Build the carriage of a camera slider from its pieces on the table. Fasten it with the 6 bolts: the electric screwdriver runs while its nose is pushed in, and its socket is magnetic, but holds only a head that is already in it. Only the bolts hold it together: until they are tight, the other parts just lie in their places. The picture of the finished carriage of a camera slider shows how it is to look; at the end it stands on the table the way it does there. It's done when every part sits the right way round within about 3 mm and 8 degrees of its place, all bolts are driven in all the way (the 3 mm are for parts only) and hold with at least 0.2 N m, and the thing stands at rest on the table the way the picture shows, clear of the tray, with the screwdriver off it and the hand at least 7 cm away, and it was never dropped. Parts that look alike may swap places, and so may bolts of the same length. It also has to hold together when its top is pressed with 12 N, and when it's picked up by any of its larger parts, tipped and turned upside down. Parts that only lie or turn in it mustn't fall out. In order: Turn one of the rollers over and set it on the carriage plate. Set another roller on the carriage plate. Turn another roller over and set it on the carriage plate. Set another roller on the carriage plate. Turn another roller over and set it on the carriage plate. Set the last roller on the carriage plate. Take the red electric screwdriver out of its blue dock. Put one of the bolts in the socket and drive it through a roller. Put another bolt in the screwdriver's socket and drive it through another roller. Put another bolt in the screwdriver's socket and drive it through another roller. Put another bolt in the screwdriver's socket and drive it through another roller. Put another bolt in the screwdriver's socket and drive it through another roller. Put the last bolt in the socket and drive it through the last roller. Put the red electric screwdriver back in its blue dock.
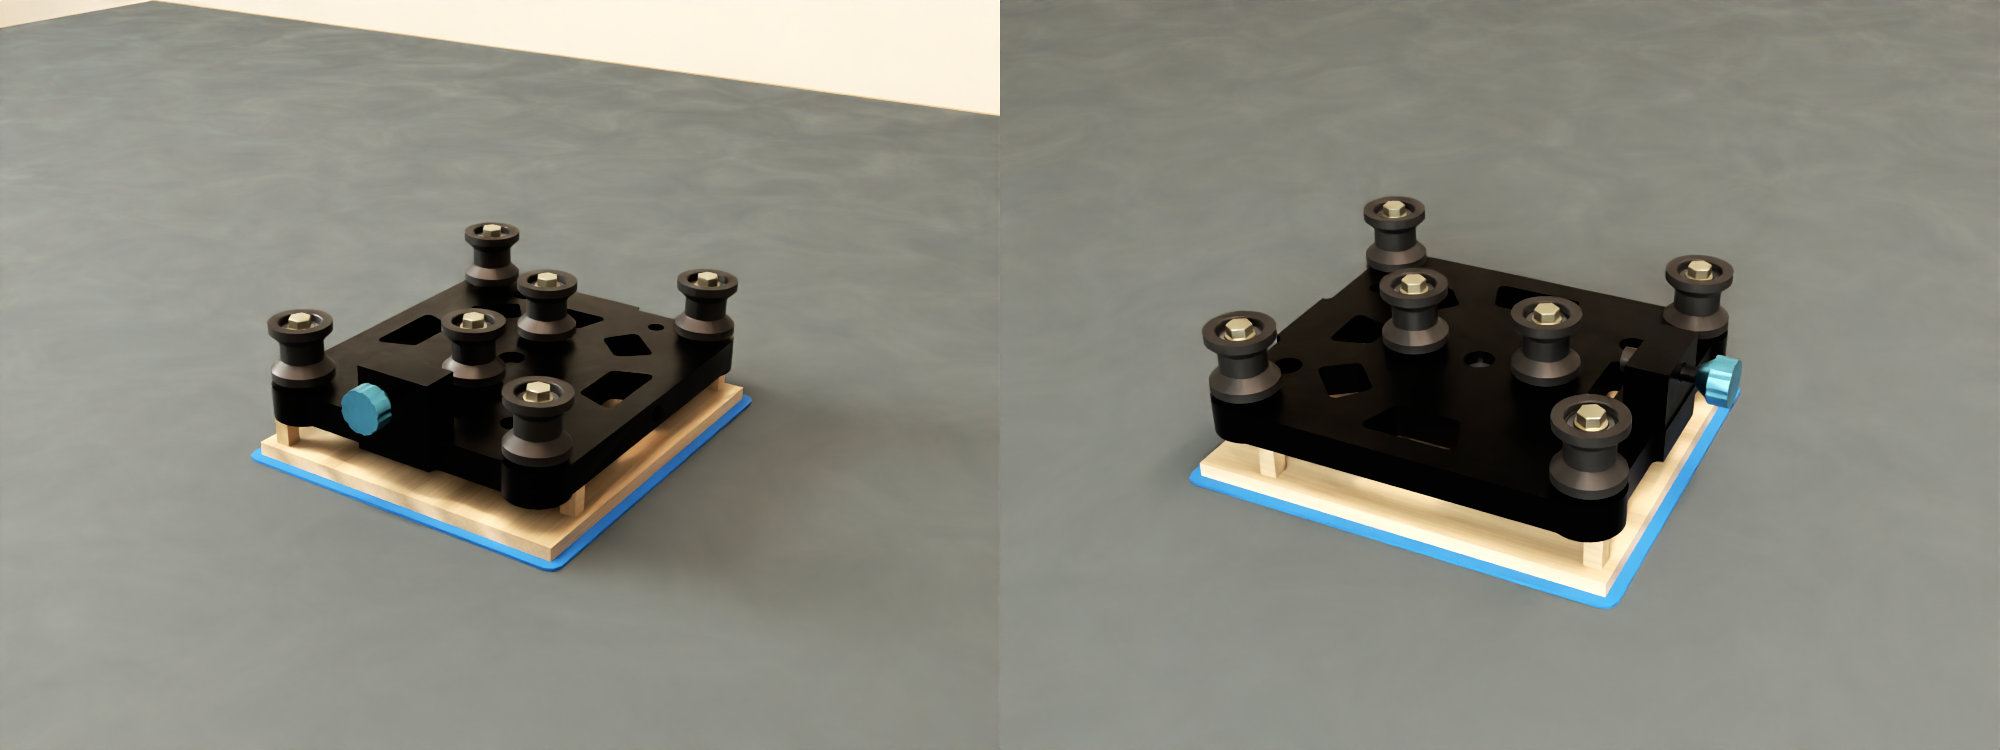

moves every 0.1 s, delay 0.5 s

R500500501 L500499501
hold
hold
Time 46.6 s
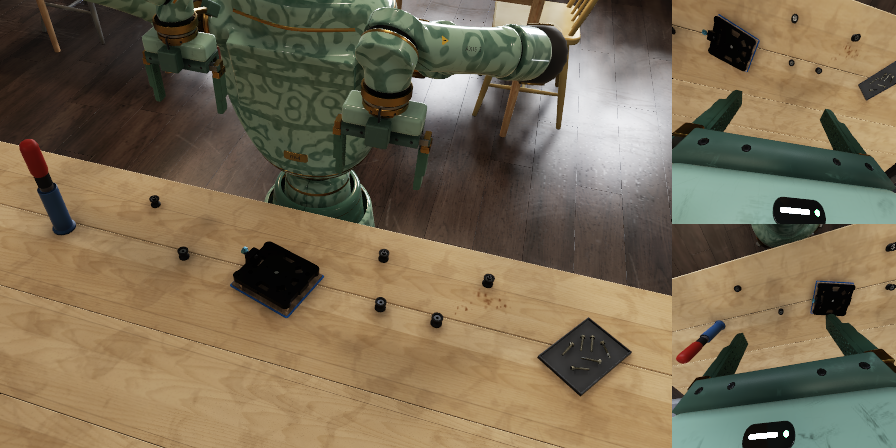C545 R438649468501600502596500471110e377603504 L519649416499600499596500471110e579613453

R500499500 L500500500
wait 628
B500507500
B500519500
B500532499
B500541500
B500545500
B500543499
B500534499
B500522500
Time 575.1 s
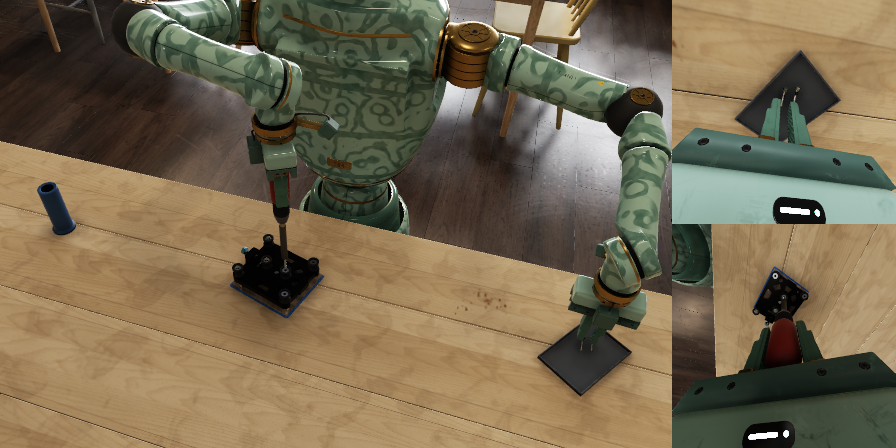C545 R480672433502600500523500403034e421617475 L618726398500600500593500464011e634647466

hold
hold
hold
hold
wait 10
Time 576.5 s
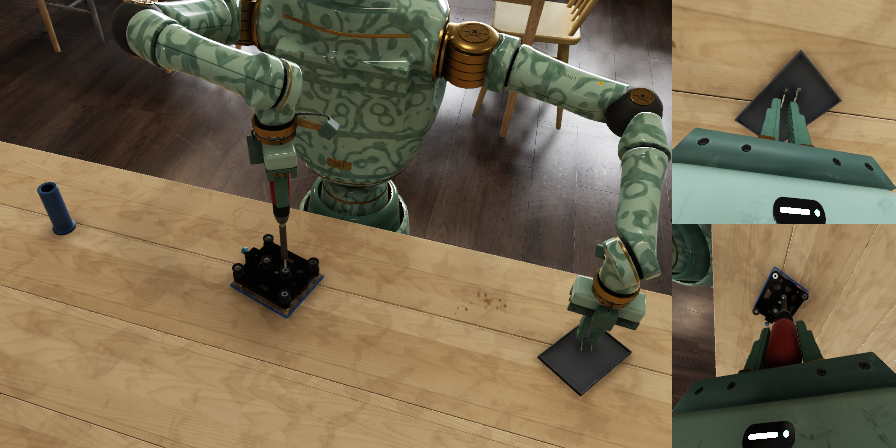C545 R480672433502600500523500403034e421617475 L618726398500600499593500463011e634647467

hold
hold
hold
hold
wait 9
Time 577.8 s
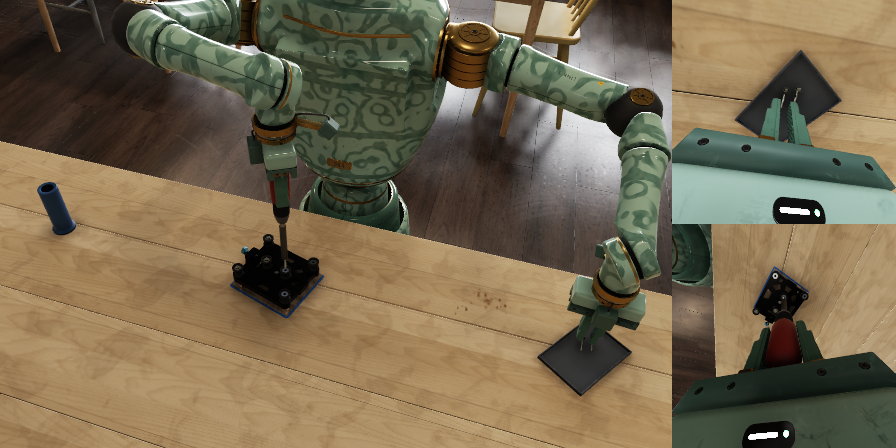C545 R480672433502600500523500403034e421617475 L618726398500600499593500463011e634647467

hold
hold
hold
hold
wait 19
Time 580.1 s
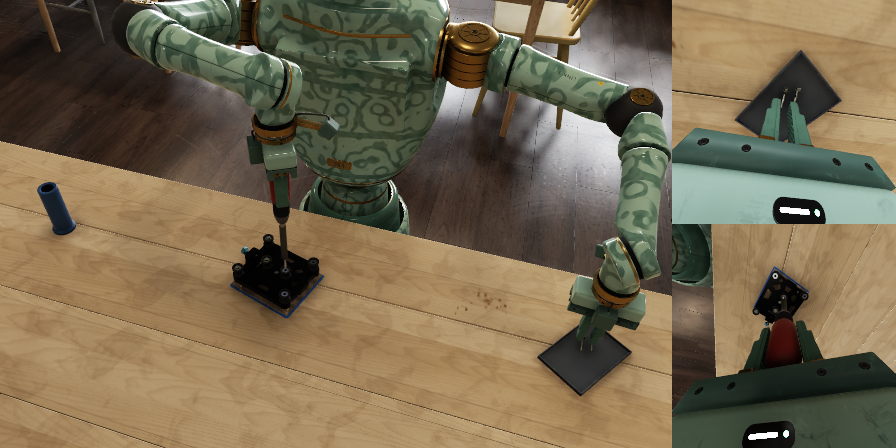C545 R480672433502600500523500403034e421617475 L618726398500600499593500463011e634647467

hold
hold
hold
hold
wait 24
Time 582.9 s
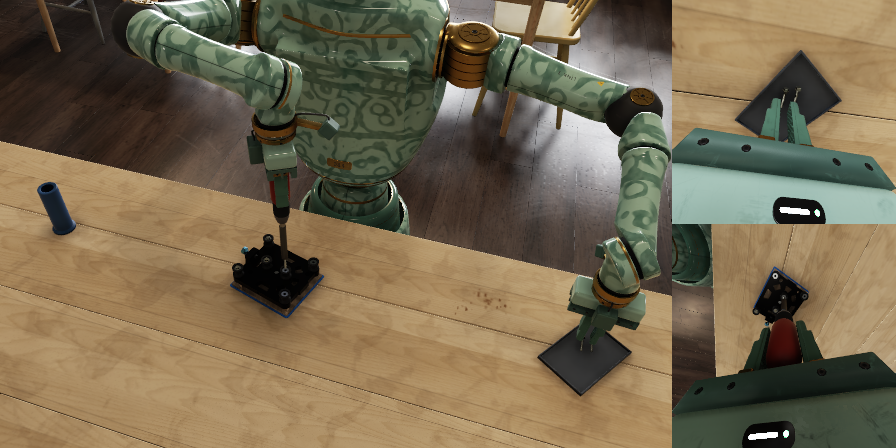C545 R480672433502600500523500403034e421617475 L618726398500600499593500463011e634647467

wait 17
R500500501
R500503501
R500504501
R500503501
R500501501
R500501501
R500501500
R499502500
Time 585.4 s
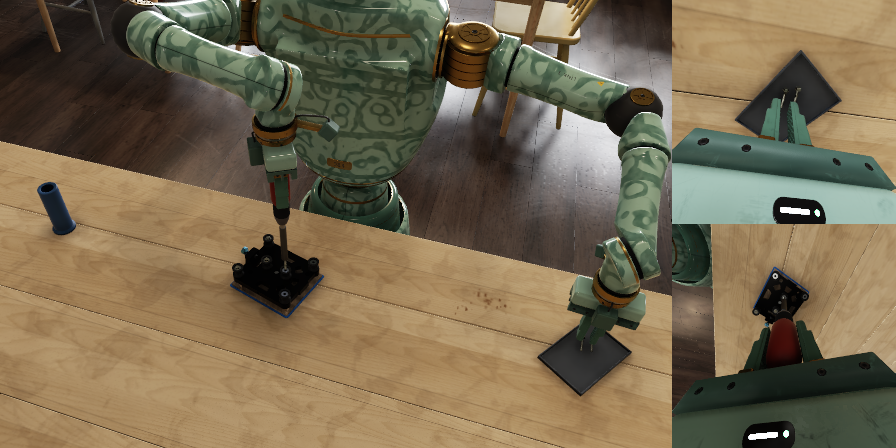C545 R480673433502600500523500403034e421617475 L618726398500600499593500463011e634647467

R500503501
R500504501
R500504501
R500504501
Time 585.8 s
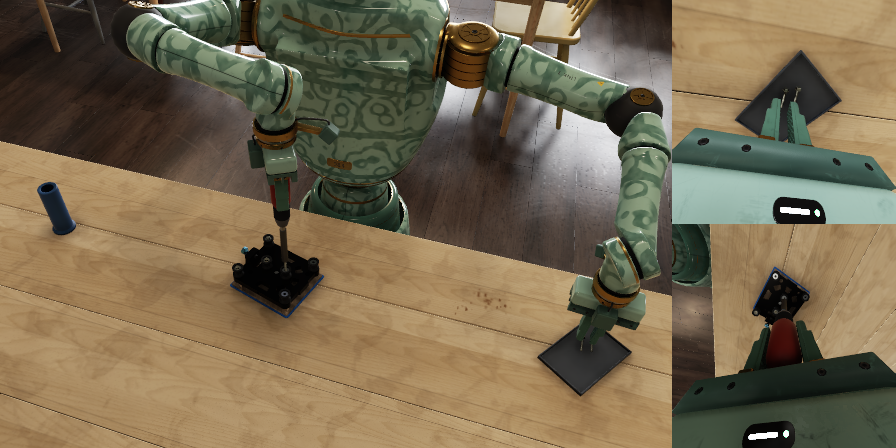C545 R480674433502600500523500403034e420618475 L618726398500600499593500463011e634647467

R500504502
R500504502
R500503501
R500502500e499505499
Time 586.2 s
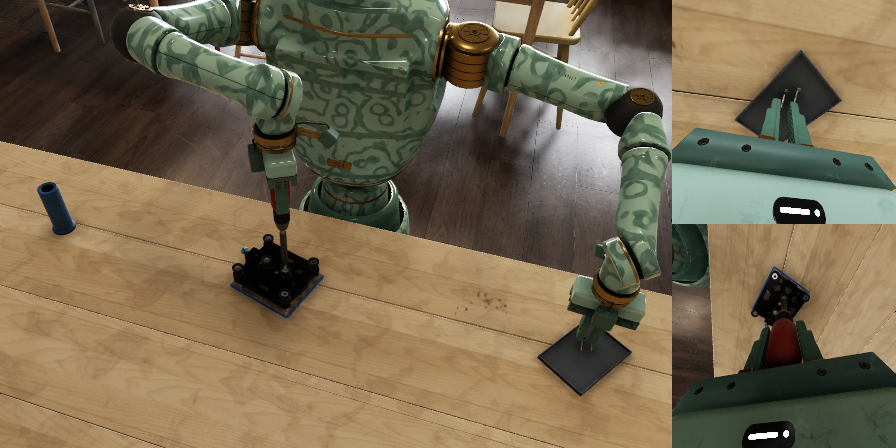C545 R479676433502600500523500403034e420619475 L618726398500600499593500463011e634647467

R500501500
R499501500
hold
R500499501
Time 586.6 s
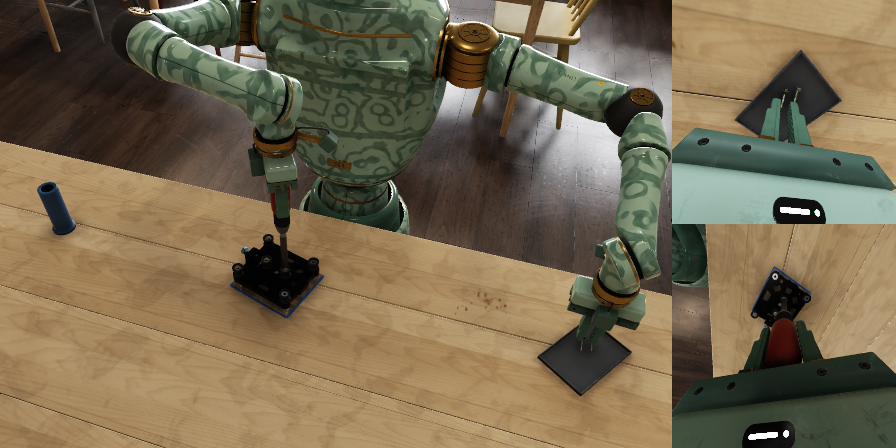C545 R479679434502600500523500403034e420620475 L618726398500600499593500463011e634647467

hold
hold
hold
hold
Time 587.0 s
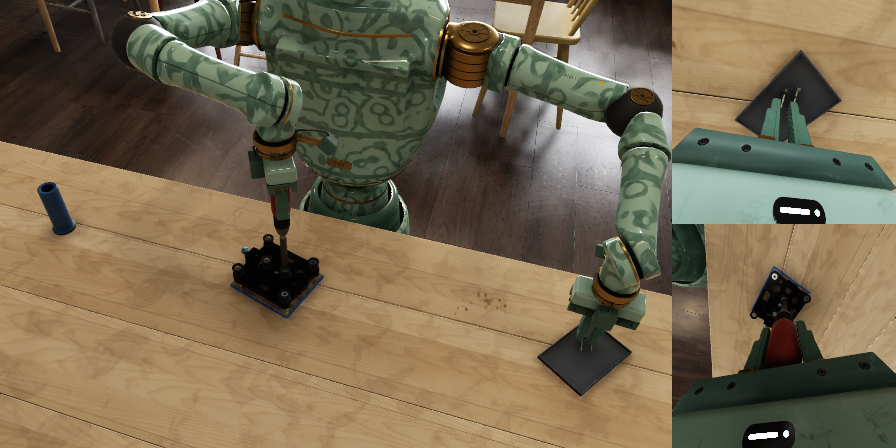C545 R479679433502600500523500403034e420622474 L618726398500600499593500463011e634647466

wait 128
L500502501500500500503
L499508501
L498513501500500500494
L499514501
L500510500
hold
hold
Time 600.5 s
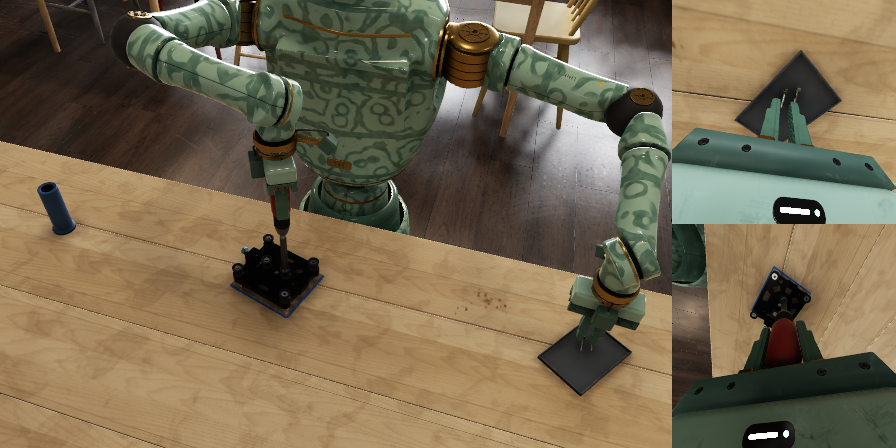C545 R479679433502600500523500403034e420622474 L618727398500600499593500463014e634647466

L500500501
L500500501500500500493
hold
hold
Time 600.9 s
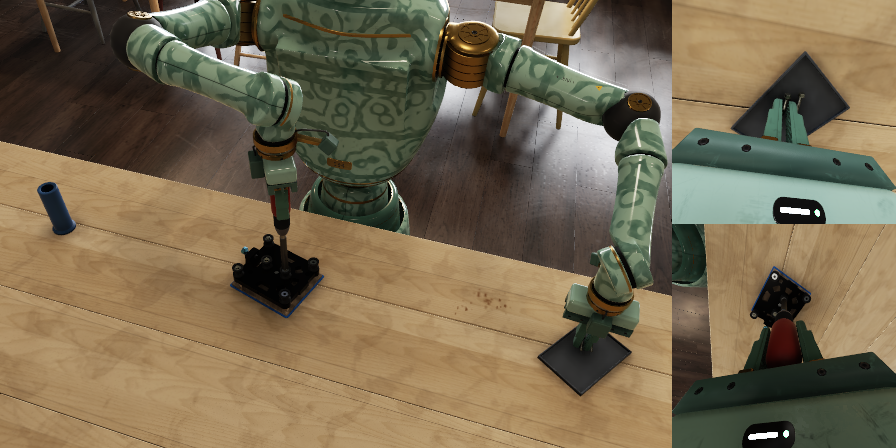C545 R479679433502600500523500403034e420622474 L617732398500600500593500463007e633649465

hold
hold
hold
hold
hold
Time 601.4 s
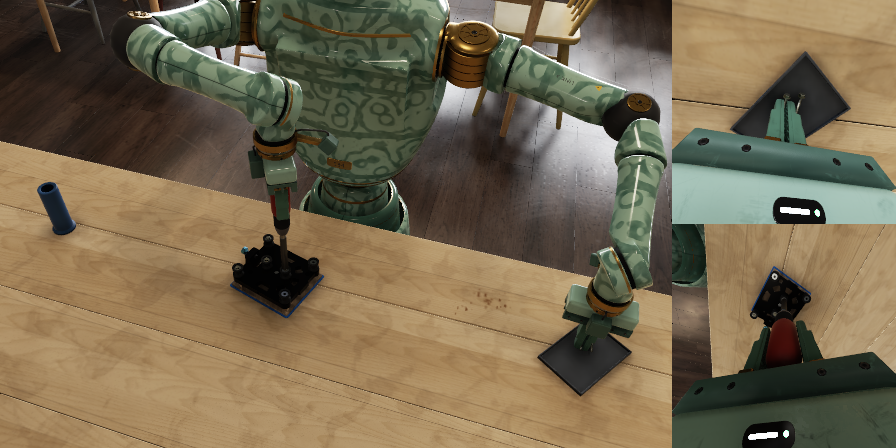C545 R479679433502600500523500403034e420622474 L617732398500600500593500463002e633649465

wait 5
L500497500
R500500501 L500490500
R500502501 L498481500500502501500
R500503501 L493473502500508503500
R500504500 L486472504501516505500
L479482507502525508500
R500503500 L473492508501531510500
L471498508500533511500
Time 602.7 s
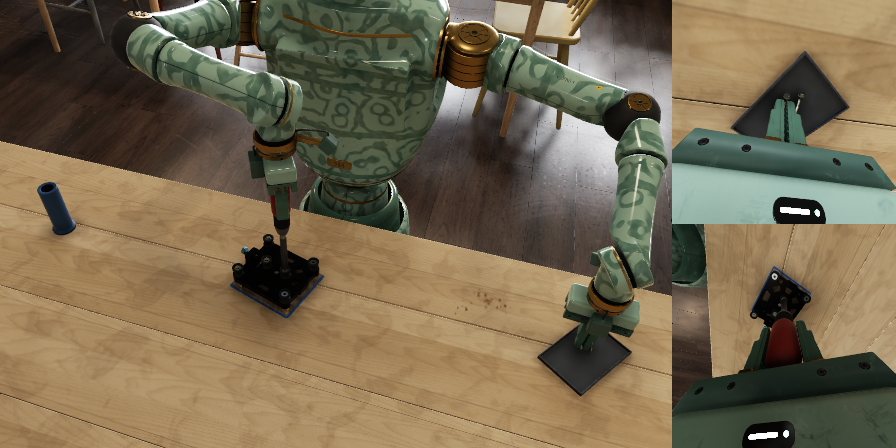C545 R479679433502600500523500403034e420622474 L617731398500600500593500463002e634648465

R500503501 L471498508498533512500
L471497508497533513500
L471497508496533513500
R499503500 L471498508495533513500
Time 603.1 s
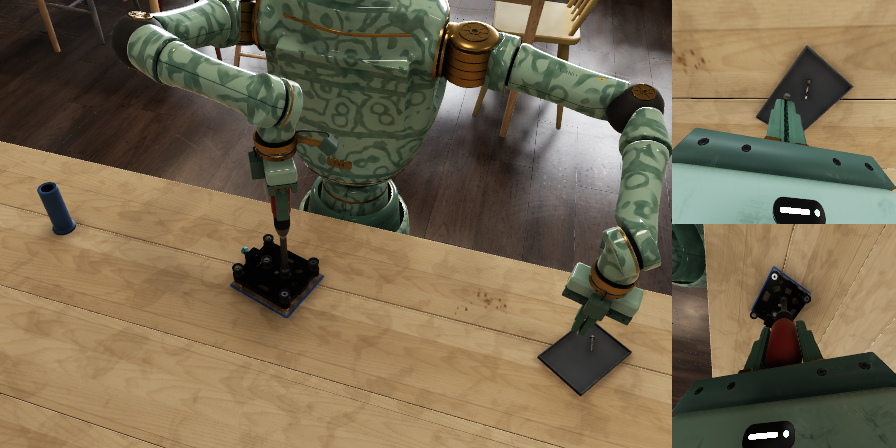C545 R479680433502600500523500403034e420622474 L611721399493600501582507443002e635646467

L471498508493532514500
L471497508492531514500
R500503501 L471496509491531514500
L472496509490531515500
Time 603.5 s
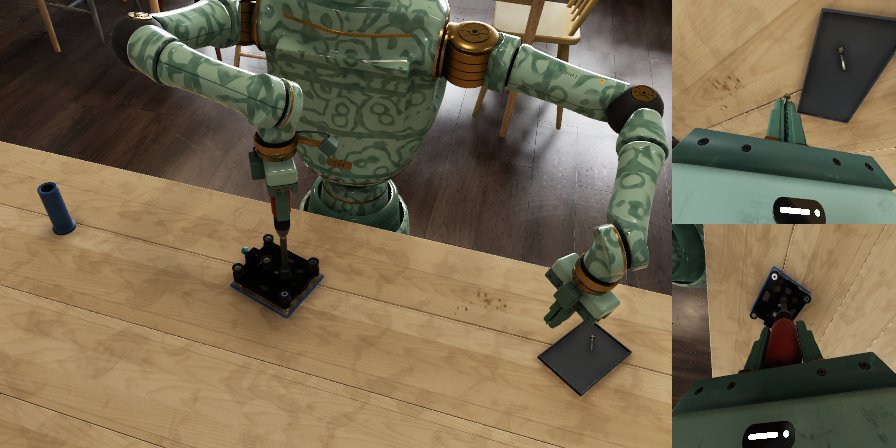C545 R479680433501600500523500403034e420622474 L598719403478597506544516412002e635647467

L472497509488530516500e498499497
R499503500 L473497508487529516500
L473496508486528516500
R500503500 L472497509486528516500
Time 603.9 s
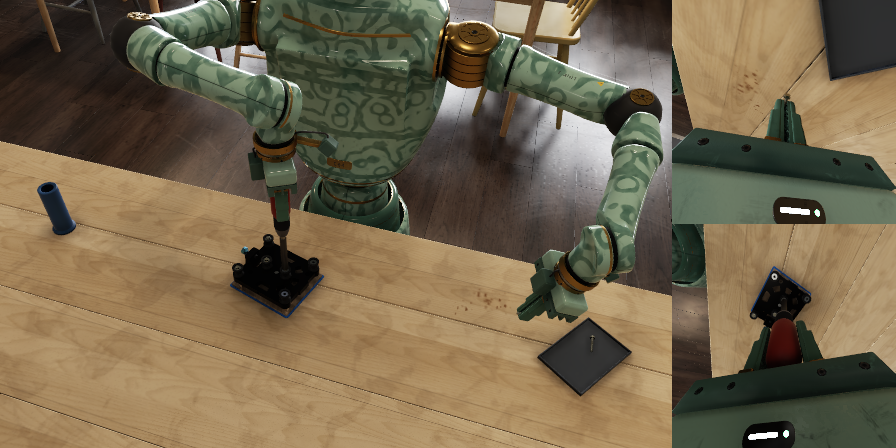C545 R479680433502600500523500403034e419622474 L585718407463592511495510401002e634648466

L471496509484527516500
R500503501 L471496508483526517500
R500503501 L472495508482525518500
R500504500 L472496507481524518500
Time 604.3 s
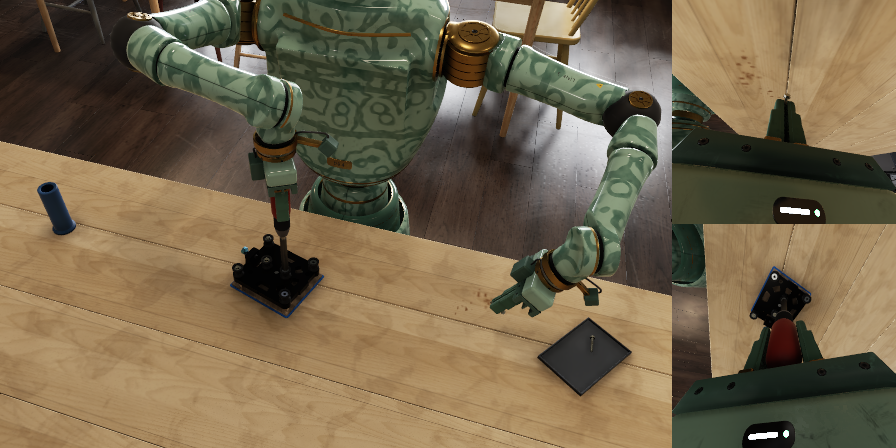C545 R479680433502600500523500403034e419622474 L573716411449585516452488413002e633648464

L472497507480523518500
L472497507480523518500
L472496507479522518500
L472495508478520518500
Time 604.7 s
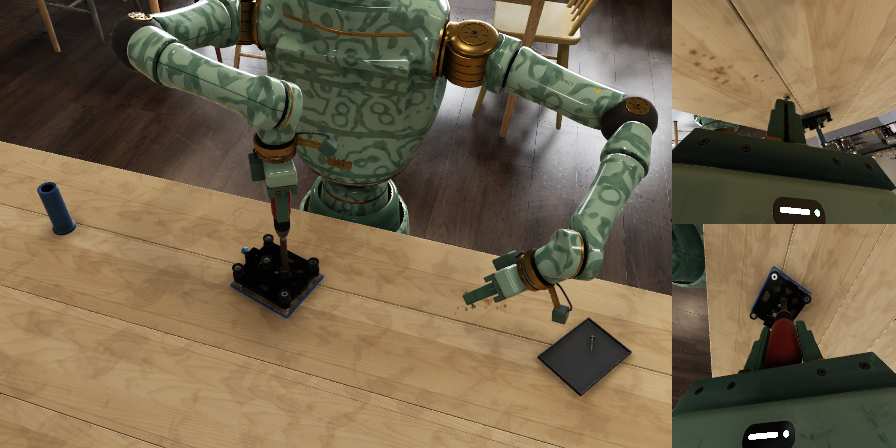C545 R479681433502600500523500403034e420622474 L561715416438576520429457444002e632650463

L473495508477519519500
L473496508476518520500
R500503500 L474496507476517520500
L473496506475516519500e492511494
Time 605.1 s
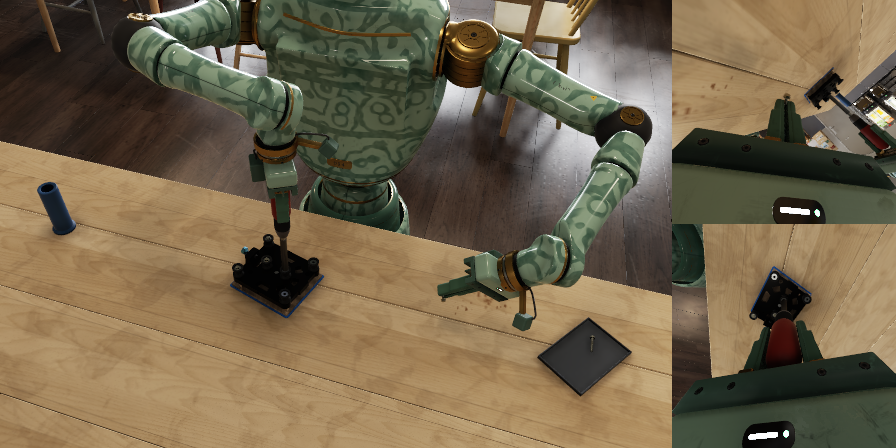C545 R479681433502600500523500403034e420623474 L549714419427564524432428487002e629653460

R500503501 L473496506474514520500
R500503501 L472495507474513520500
L473495508474512520500
R500503500 L474495508473511520500
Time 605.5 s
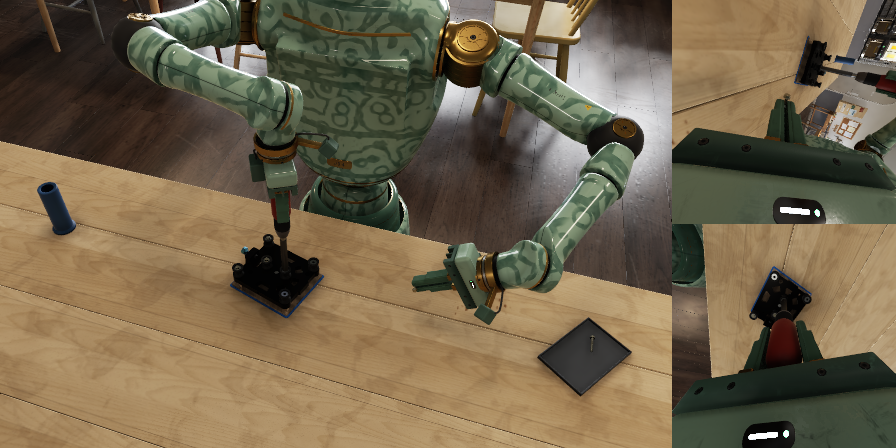C545 R479681433502600500523500403034e420623474 L538712422419552526456416531002e627658458

L474495507473510520500
L474495508472508521500
R500503501 L474495508473507520500
L476496508475505518500
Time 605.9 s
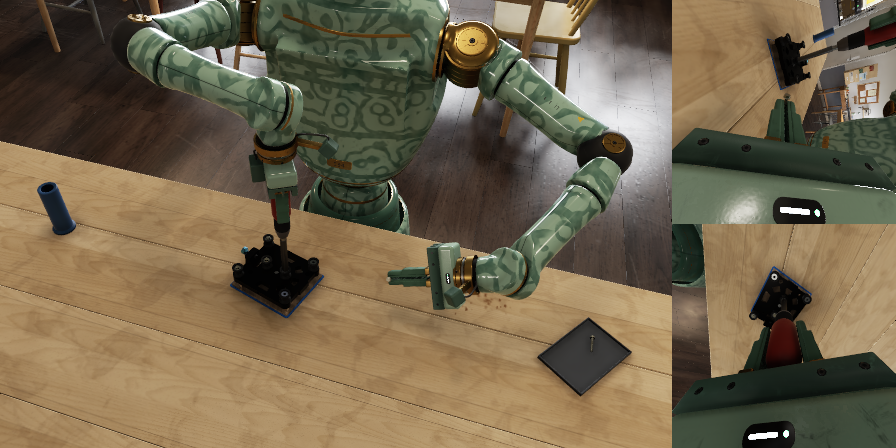C545 R479681433501600500523500403034e419623474 L526711424412538528490427568002e623664456

L480497506479504515500e488516500
L487498504485502511500
L493499502491501507500
L497500501
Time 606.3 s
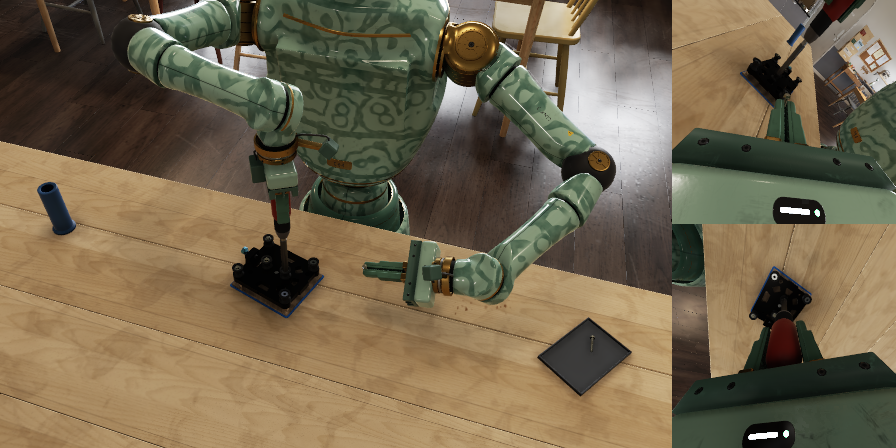C545 R479681433501600500524500403034e420623474 L515710426407523529519462590002e618673455

hold
hold
hold
hold
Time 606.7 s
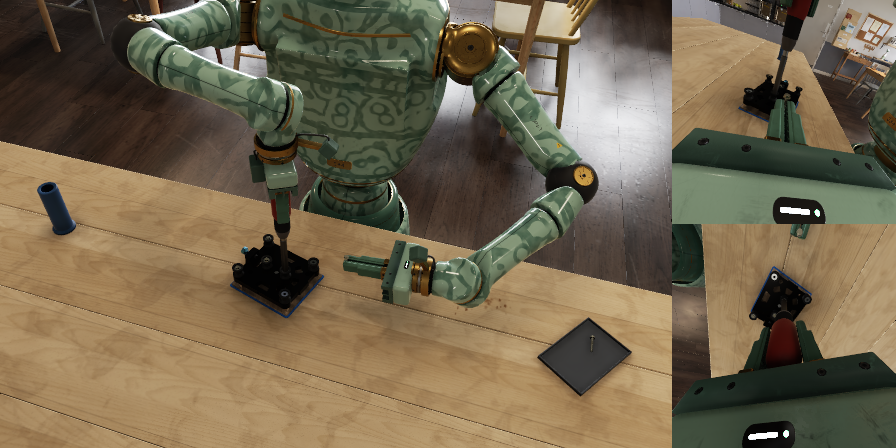C545 R479681433501600500523500403034e420623474 L506709428405512530529497596002e613680455

hold
R500502500
R500498500
R500493501
R500489501
R500481501
R501471501 L500499501
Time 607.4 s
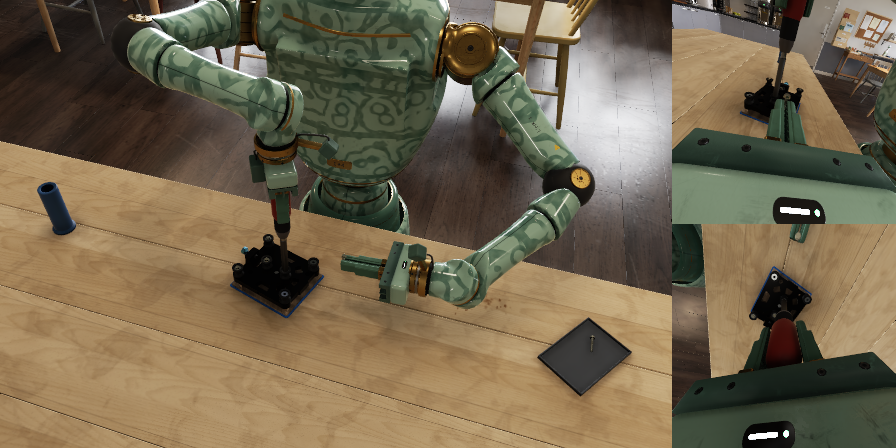C545 R479682433501600500523500403034e420623474 L505709428405510529530500596002e612681455

R504464500
R516464497
R530469494
R540479491
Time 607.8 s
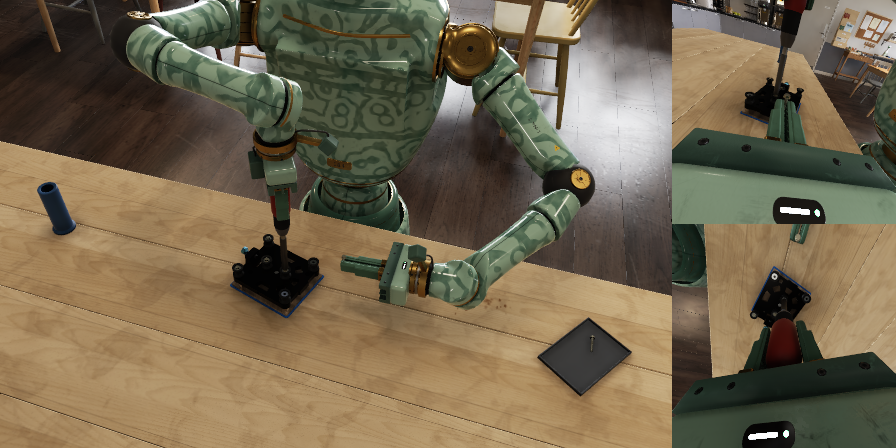C545 R479678433502600500523500403034e420622474 L505709428405510529530500596002e613681455

R542488490
R539494491
R533497493
R523499495
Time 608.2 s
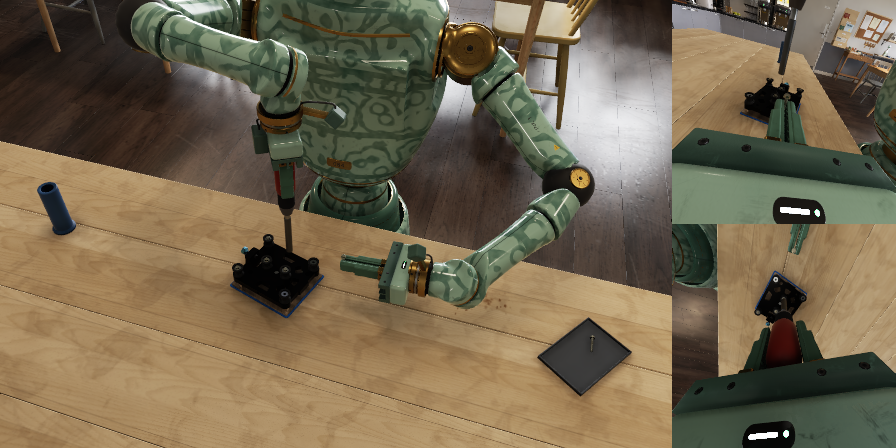C545 R484665433502600500523500403034e424614475 L505709428405510529530500596002e612681455

R515500496
R507500498
hold
hold
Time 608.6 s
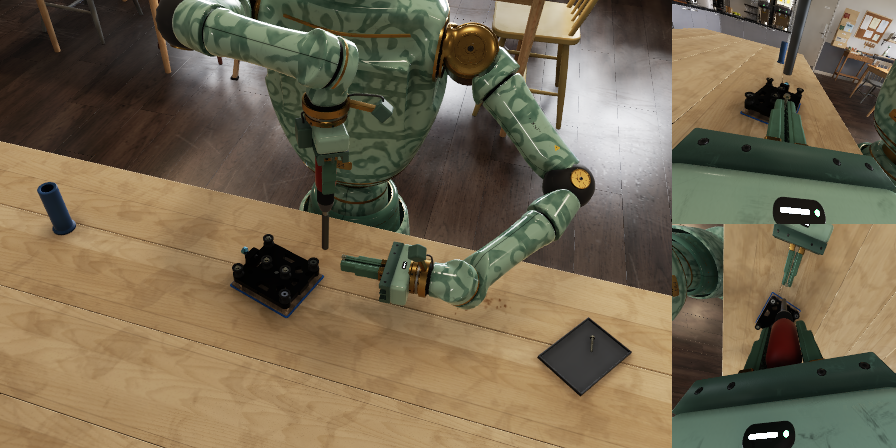C545 R501660429501600501523500403034e441610472 L505709428405510529530500596002e612681455

hold
hold
hold
hold
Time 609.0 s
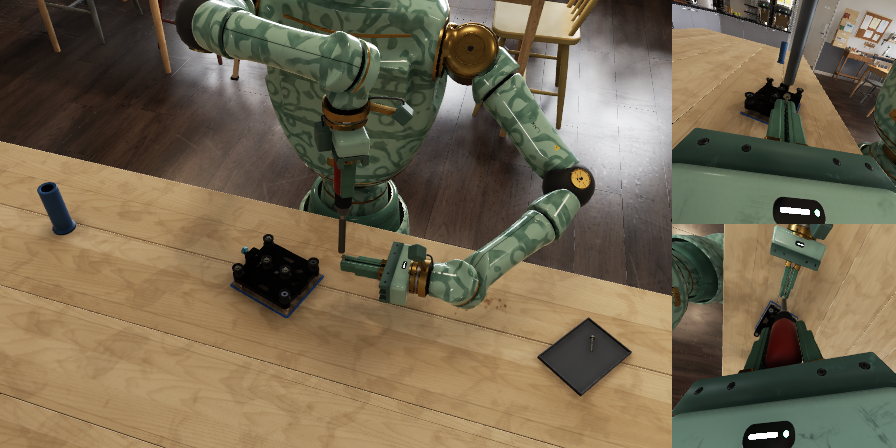C545 R506660427502600500523500403034e449611471 L505709428405510529530500596002e612681455

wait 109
R501500501
R503502501
R504504502
R503504502
R502504501
R500503501
R500502501
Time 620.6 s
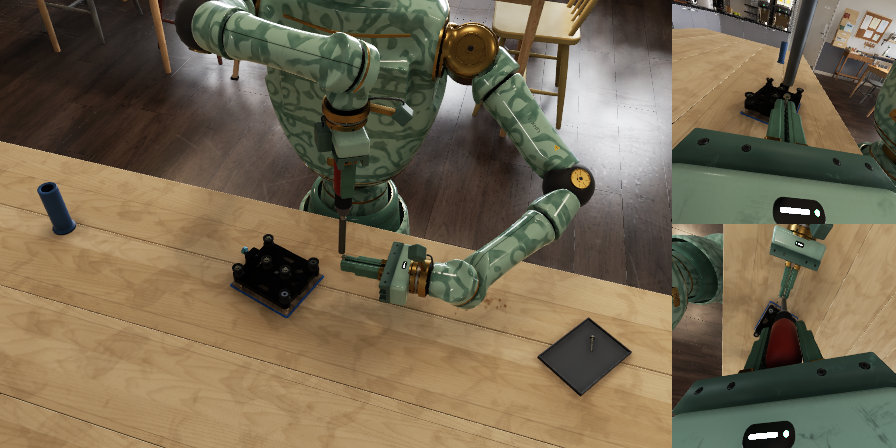C545 R507661428502600500523500403034e449611471 L505709428405510529530500596002e612681455

R500501501
R500501501500503500500
R500501500500511500500
R500500500500517500500
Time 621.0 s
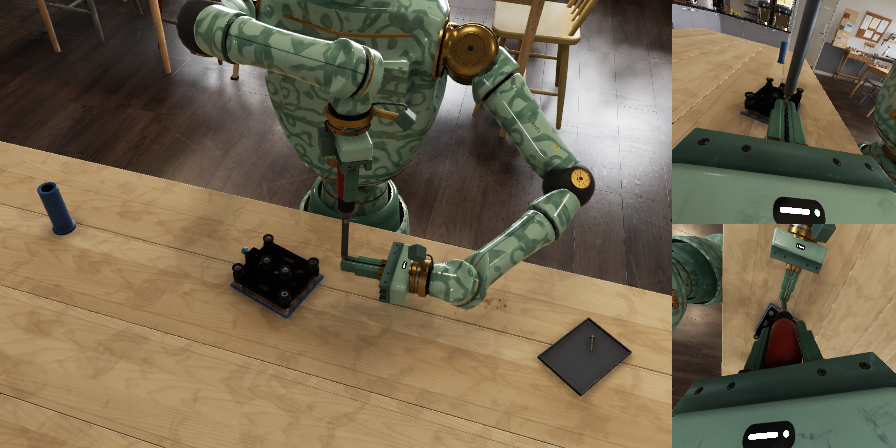C545 R508663428502600500523500403034e449612470 L505709428405510529530500596002e612681455

R500500501500520500500
R500500501500520500500
R500500501500520500500
R500499501500520500500
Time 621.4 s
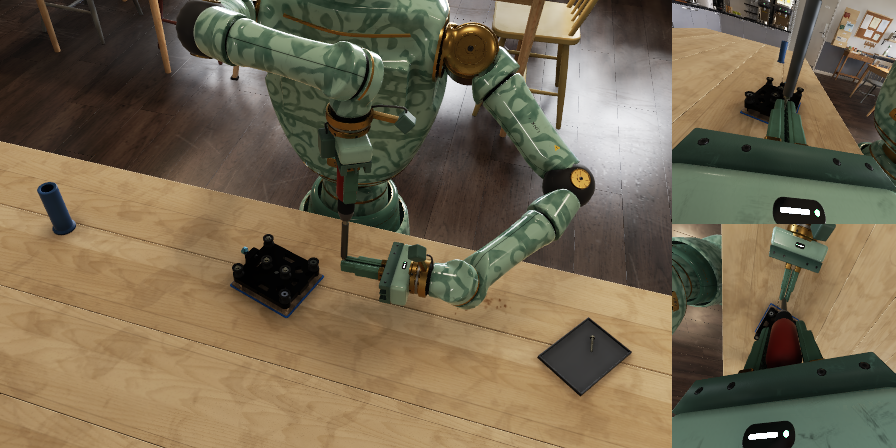C545 R508664428501600500519500402034e449613470 L505709428405510529530500596002e612681455

R500499501500520500500e498505498
R500499501500519500500
R500499501500519500500
R500499501500520500500
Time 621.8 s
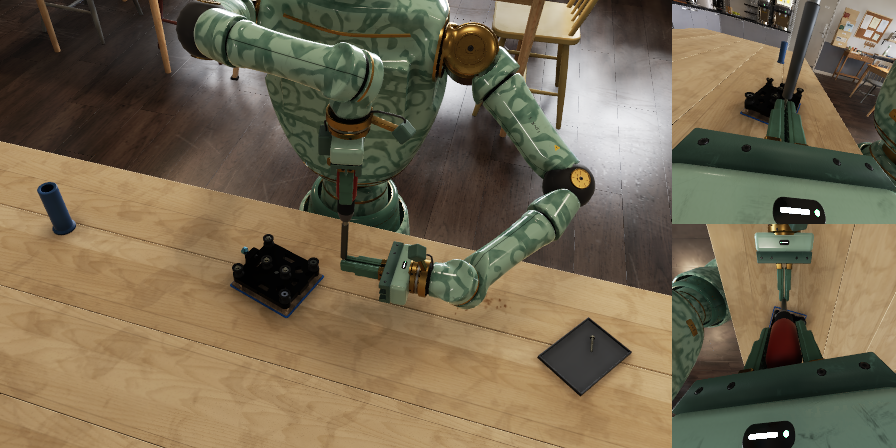C545 R508664428501600500490500400034e449614470 L505709428405510530530500595002e612681455

R500499501500520500500
R500499501500520500500
R500499501500520500500
R500499501500516500500
